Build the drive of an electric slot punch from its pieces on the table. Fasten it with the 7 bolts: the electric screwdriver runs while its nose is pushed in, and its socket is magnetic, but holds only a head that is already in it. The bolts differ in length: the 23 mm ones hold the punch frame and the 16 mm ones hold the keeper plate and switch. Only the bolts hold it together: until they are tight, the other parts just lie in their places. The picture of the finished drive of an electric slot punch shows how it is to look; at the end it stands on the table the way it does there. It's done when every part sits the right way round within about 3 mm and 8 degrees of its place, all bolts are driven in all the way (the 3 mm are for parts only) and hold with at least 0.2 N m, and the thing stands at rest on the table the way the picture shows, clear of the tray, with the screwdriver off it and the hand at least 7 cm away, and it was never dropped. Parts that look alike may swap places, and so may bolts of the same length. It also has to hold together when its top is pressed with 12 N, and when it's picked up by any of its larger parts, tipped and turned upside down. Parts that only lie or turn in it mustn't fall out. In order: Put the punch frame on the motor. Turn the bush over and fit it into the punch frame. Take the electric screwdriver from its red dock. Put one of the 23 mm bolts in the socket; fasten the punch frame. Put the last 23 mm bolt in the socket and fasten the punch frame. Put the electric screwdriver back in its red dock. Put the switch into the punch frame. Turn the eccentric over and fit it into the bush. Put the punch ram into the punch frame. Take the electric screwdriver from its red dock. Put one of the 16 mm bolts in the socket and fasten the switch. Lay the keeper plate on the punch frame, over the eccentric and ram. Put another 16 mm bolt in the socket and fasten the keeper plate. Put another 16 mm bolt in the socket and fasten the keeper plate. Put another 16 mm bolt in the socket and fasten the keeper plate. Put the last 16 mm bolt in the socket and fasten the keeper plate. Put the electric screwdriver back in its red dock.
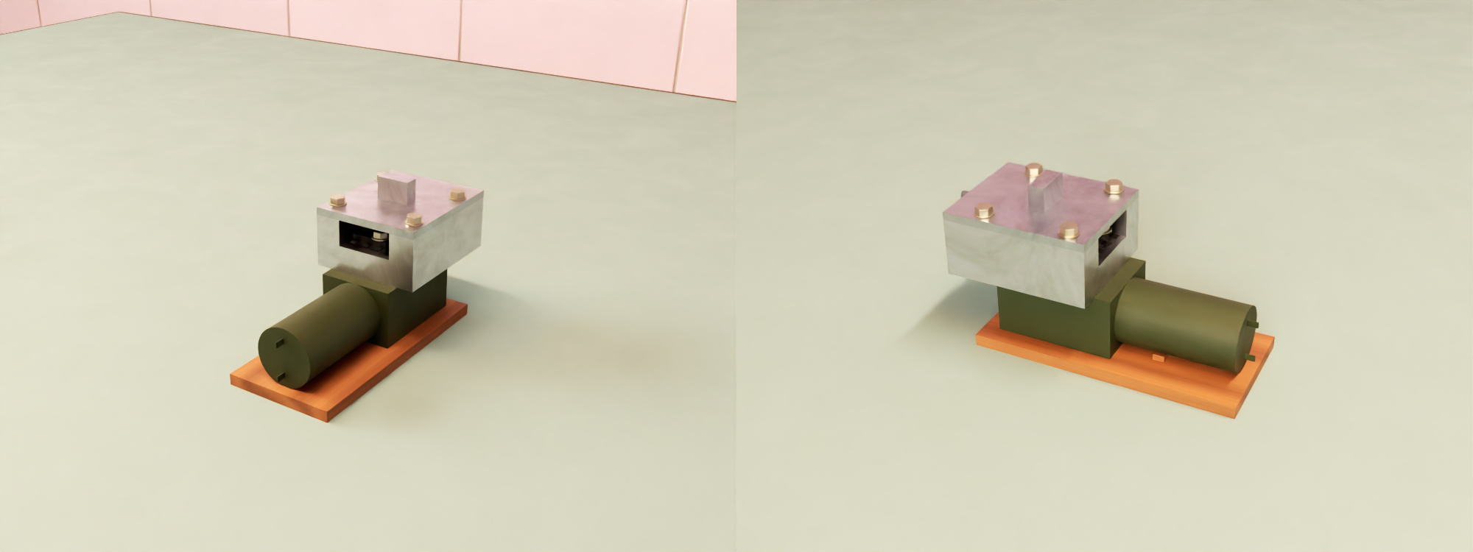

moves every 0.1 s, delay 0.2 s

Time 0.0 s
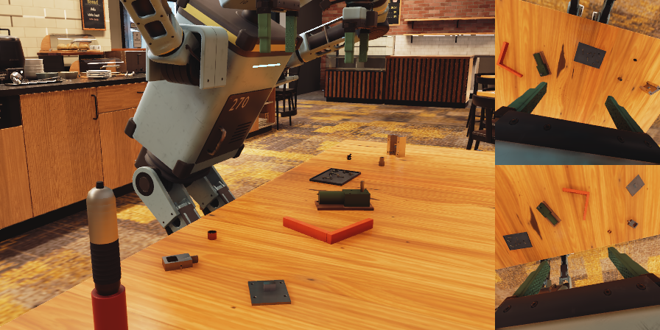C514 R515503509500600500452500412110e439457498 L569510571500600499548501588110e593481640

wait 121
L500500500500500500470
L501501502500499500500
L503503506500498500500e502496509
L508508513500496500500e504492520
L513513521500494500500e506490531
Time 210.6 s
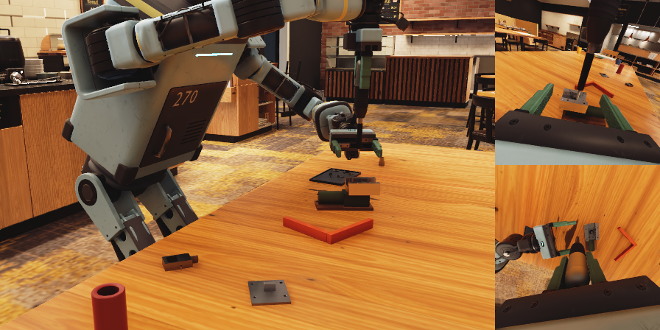C514 R566524540500600499507499400032e504482497 L567563539497511401400500503092e548547668

L499501500501500500500
L498505499504500500500
L499508498508500500500
R499500498 L499511498510500500500
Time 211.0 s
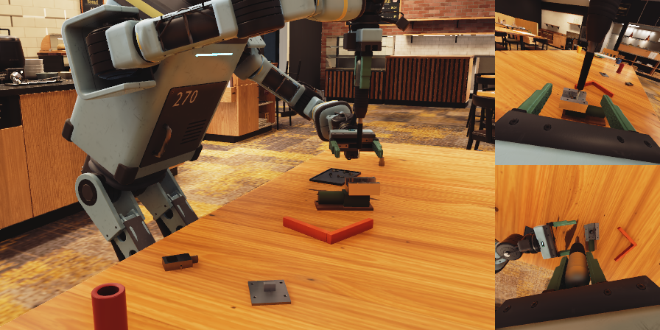C514 R566524540500600499507499400032e504482497 L566564539497514401400500503092e550545668

R498501496 L499512497511500500500
R497501496 L499513497511500500500
R497501496 L500512498511500500500
R495503491 L500516495513500500500
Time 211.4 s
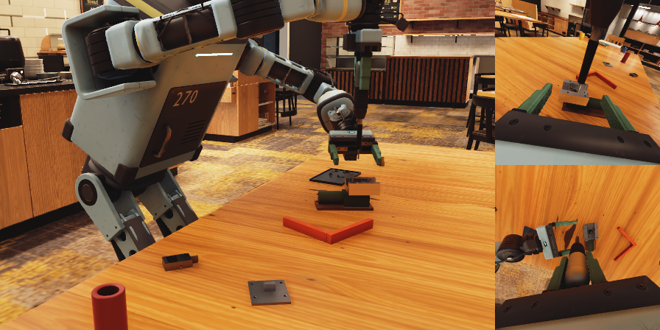C514 R565524539500600499507499400032e503483496 L565569537497529404400500503092e560528663

R492506484 L500520490515500500500
R490508479 L502519487511500499500
R489508478 L501514487505500499500
R491509484 L500510489
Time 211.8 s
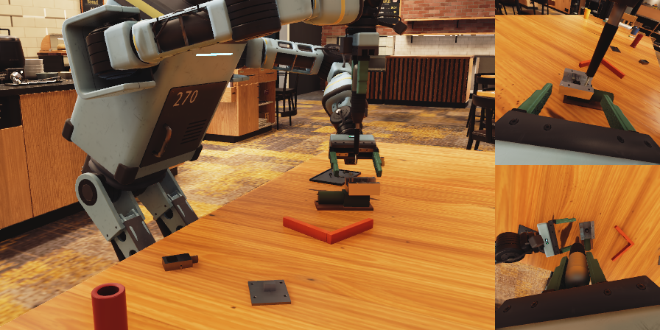C514 R562527532500600499507499400032e500485488 L566576533498545411400500503092e568511648

R494512491 L500507490
R497512495 L500505493
R499510498 L500503495500500500460
R500506500e499500499 L501500498500500500460
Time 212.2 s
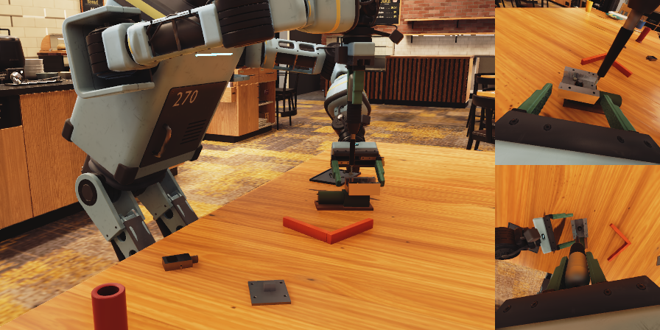C514 R559532528500600499507499400032e498487483 L565580529498547412400500503092e569512644

R501502501 L500500500500500500460
R501500500 L500500500500500500460
L499500500500500500490
L499500500500500500490
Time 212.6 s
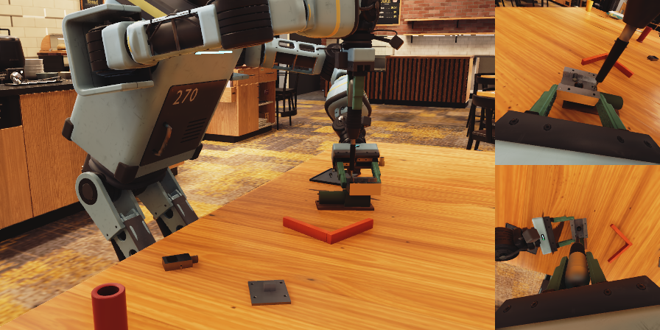C514 R559535528500600499507499400032e498488482 L566580528498547412400500503070e568513643

L499500500500500500490
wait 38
R500499501
R500501501
R500502501
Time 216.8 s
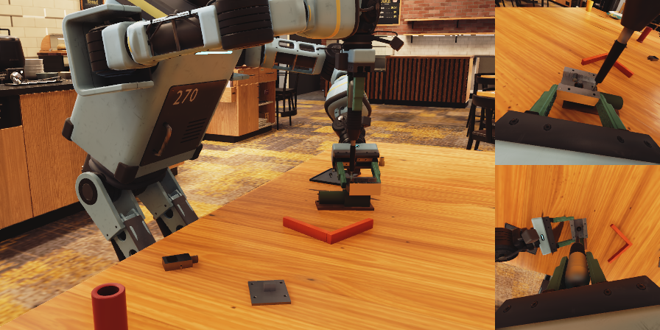C514 R559535527500600499507499400032e498488482 L566580528498547412400500502070e568512642

R500503501
R500504500
R500504500
R499502499
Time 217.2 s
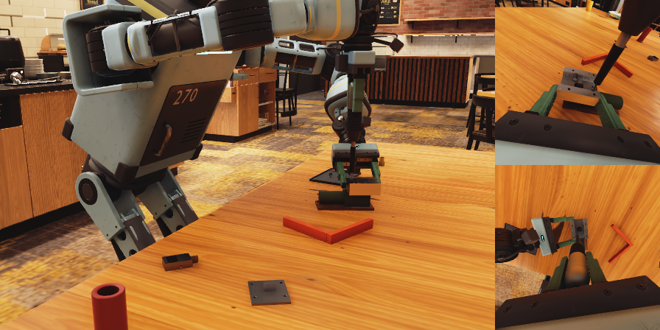C514 R560536528500600499507499400032e498489482 L566580528498547412400500502070e568512642

hold
hold
R500501500
R500501500500500500500
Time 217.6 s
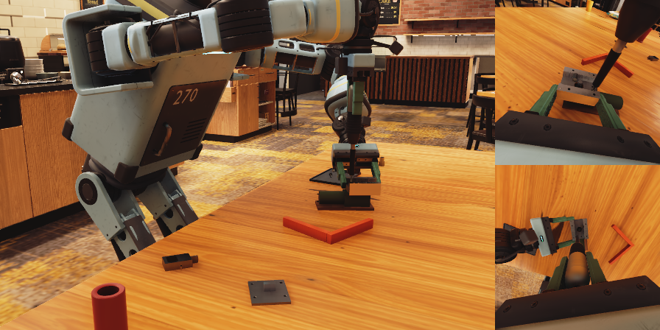C514 R559537528500600499507499400032e498490482 L566580528498547412400500502070e568512642

hold
hold
hold
hold
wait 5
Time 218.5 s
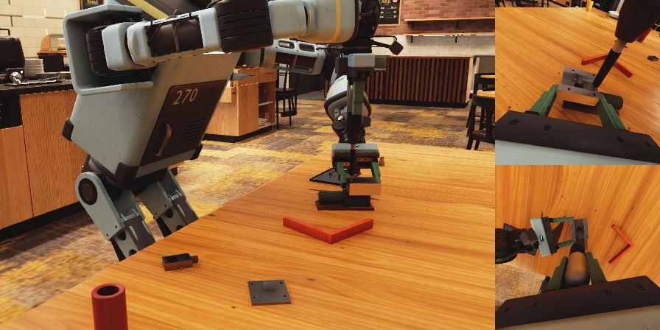C514 R559537528500600499507499400032e498490482 L566580528498547412400500502070e568513642

hold
R500500500
hold
R500499501
R500498501
R501498500
R501499500
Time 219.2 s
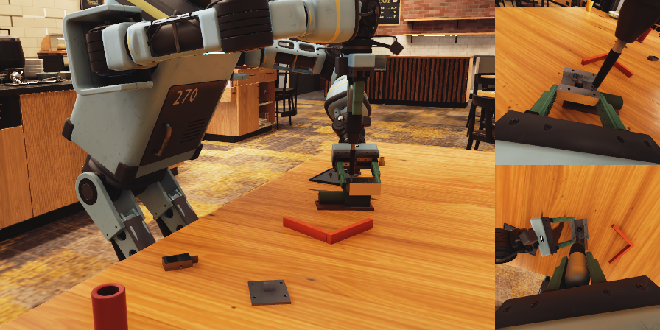C514 R559537528500600499507499400032e498490482 L566580528498547412400500502070e568512642

hold
R499500501
hold
R498500500
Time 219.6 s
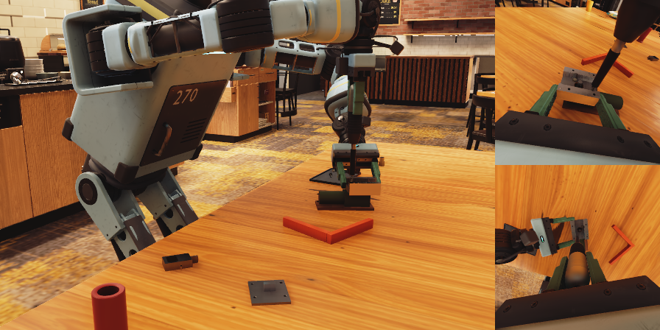C514 R560537528500600499507499400032e498490482 L566580528498547412400500502070e568512642

R499500499
hold
R500500499
R501500499
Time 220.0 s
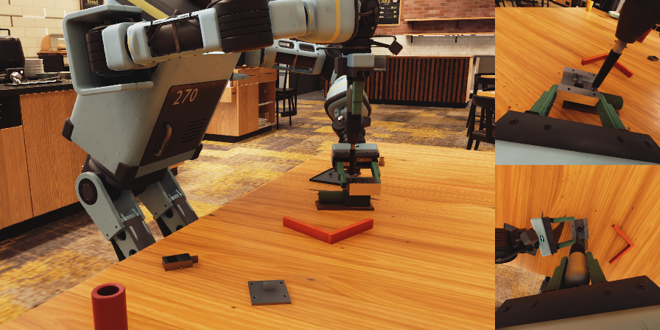C514 R559537528500600499507499400032e498490482 L566580528498547412400500502070e568512642

hold
R501500501
hold
hold
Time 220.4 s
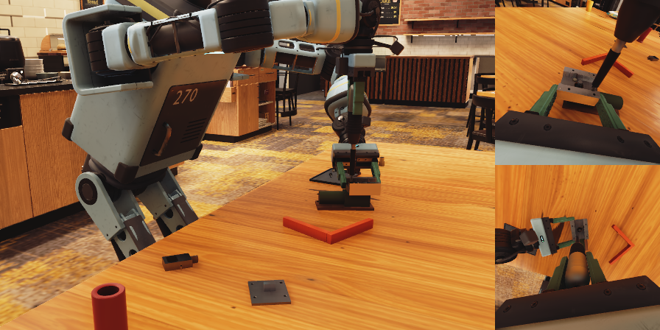C514 R560537528500600500507500400032e498490482 L566580528498547412400500502070e568512642

R499501500
hold
R500502500
hold
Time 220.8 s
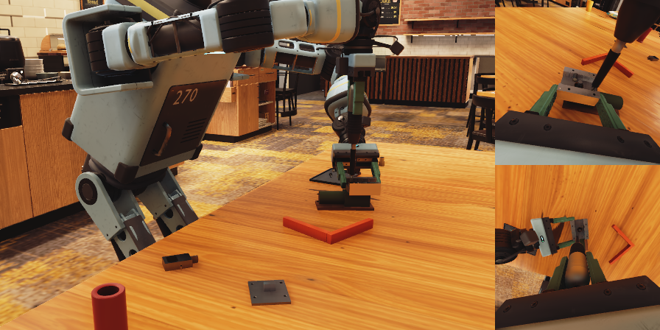C514 R560537528500600499507499400032e498490482 L566580528498547412400500502070e568513642

R501502499
hold
hold
hold
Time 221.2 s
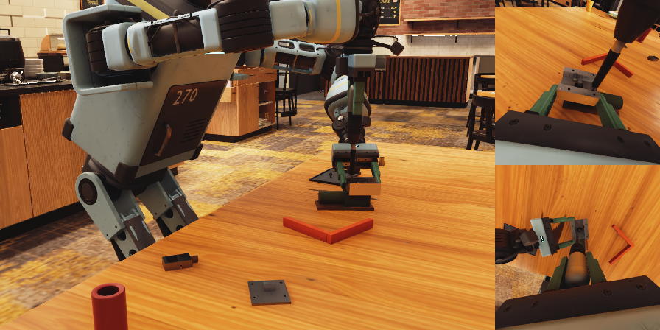C514 R560537528500600499507500400032e498490482 L566580528498547412400500502070e568513642

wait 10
R500501500
R500500500
R500499500
hold
R501499500
R502500500
R501500501
R499500501
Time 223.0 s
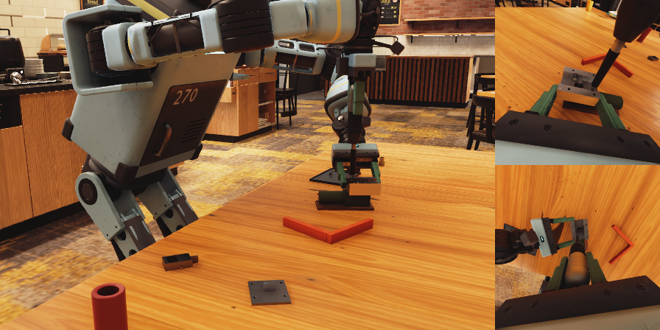C514 R560537528500600499507499400032e499490483 L566580528498547412400500502070e568512642

R498500500
hold
R499499499
R499499498
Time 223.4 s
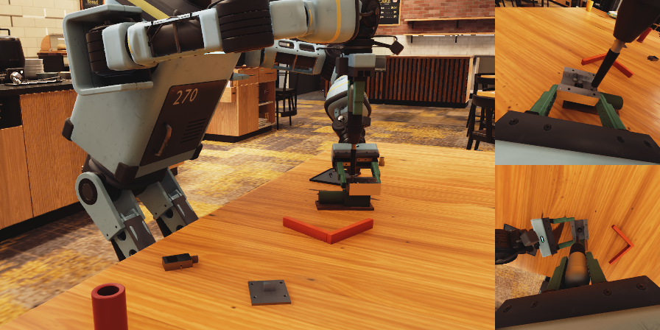C514 R560537528500600499507499400032e498490482 L566580528498547412400500502070e568512642

R500500498
R502499499
R502499501
hold
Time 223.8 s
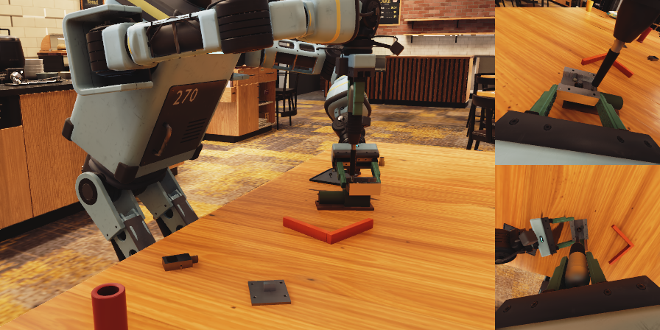C514 R560537527500600500507500400032e498490482 L566580528498547412400500502070e568512642

hold
R499499500
hold
R499500500
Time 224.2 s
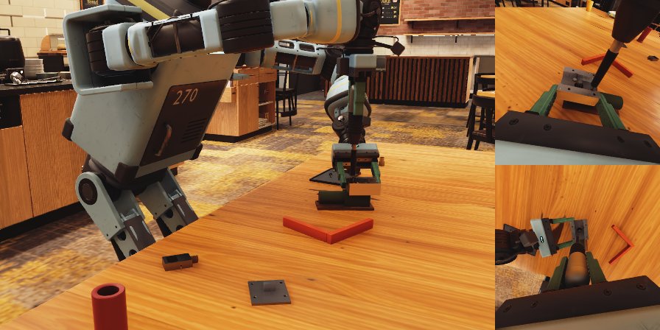C514 R560537528500600499507499400032e498490482 L566580528498547412400500502070e568512642

hold
hold
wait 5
R500501500
R500504500
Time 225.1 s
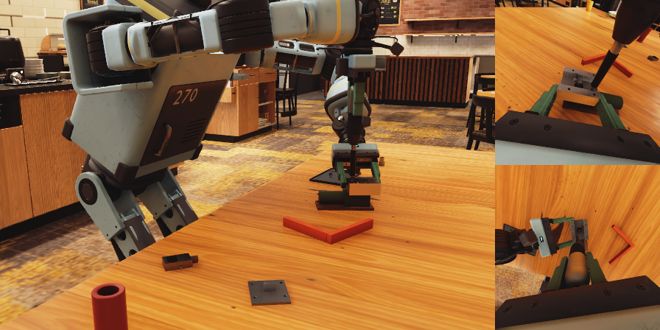C514 R560537528500600499507499400032e498490482 L566580528498547412400500502070e568512642

R500507500
R500510500
R500511500
R500511500
